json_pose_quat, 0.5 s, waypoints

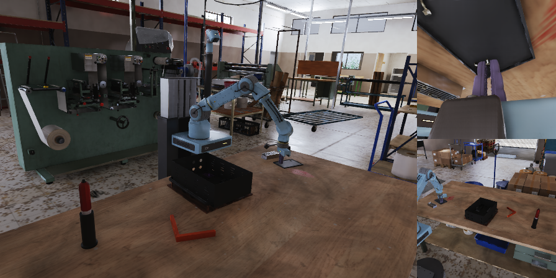R 623 131 19, 0 0 -100, 77 -63 0, 6. Base. Camera 1346 -1223 559, -67 69 -28, 71 71 4
{"arm": {"position": [0.623, 0.131, 0.019], "rotation": [0.001, 0.904, 0.429, 0.000], "gripper": 0.006}, "base": [0.000, 0.000, 0.000]}

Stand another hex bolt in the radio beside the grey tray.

{"arm": {"position": [0.593, 0.144, 0.042], "rotation": [0.033, 0.871, 0.488, -0.055]}}
